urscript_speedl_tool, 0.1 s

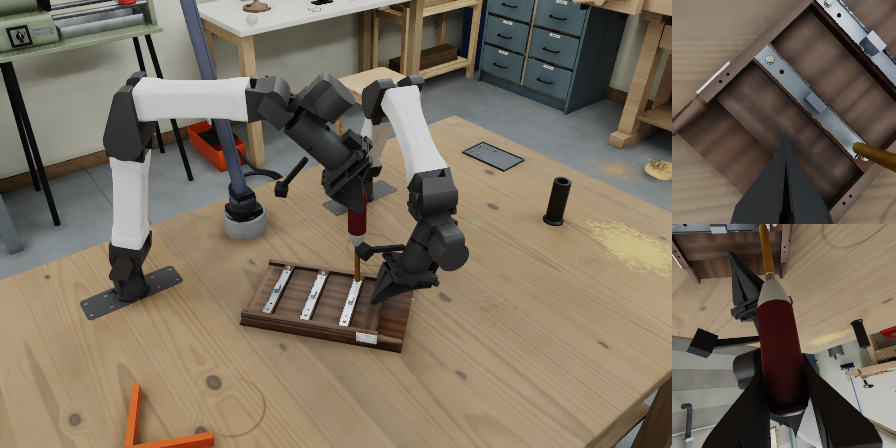R 30 565 866, 71 71 -3, 3 0 100, 35. L 63 748 808, -38 91 -15, -35 0 94, 0. Camera 782, -1 58 82, 100 2 0

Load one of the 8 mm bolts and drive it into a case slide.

speedl(in_tool([0.010, 0.000, 0.005, 0.00, 0.00, 0.00]), a=5) # right
rq_move(153) # right
speedl(in_tool([0.000, 0.000, 0.000, 0.00, 0.00, 0.00]), a=5) # left
rq_move(255) # left
